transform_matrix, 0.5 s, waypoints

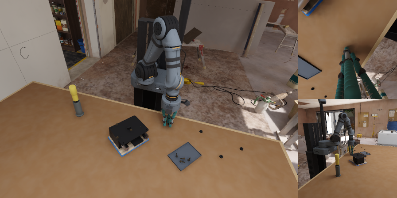R 349 218 19, -2 5 -100, -50 -87 -3, 22. Base. Camera 999 224 704, -76 -16 -63, -26 96 8
matrix: 0.868 -0.496 -0.022 0.349 -0.494 -0.868 0.048 0.218 -0.043 -0.031 -0.999 0.019; gripper: 0.022
base: 0.000 0.000 0.000

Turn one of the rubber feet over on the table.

matrix: 0.865 -0.502 -0.002 0.352 -0.502 -0.865 0.006 0.211 -0.005 -0.004 -1.000 0.014; gripper: 0.020
